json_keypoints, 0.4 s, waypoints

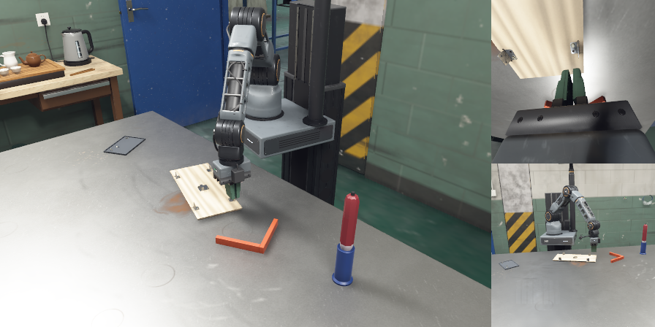R 370 367 818, -1 0 -100, -100 -1 1, 5. Base. Camera 825 1337 1477, -40 -79 -47, -89 46 -2
{"arm": {"points": [370.9, 367.2, 937.8, 382.5, 367.6, 817.7, 357.6, 367.4, 817.9]}, "base": [0.0, 0.0, 0.000]}

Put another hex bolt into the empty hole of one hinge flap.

{"arm": {"points": [395.9, 286.5, 937.8, 406.4, 280.4, 817.8, 383.8, 292.3, 817.9]}, "base": [0.0, 0.0, 0.001]}
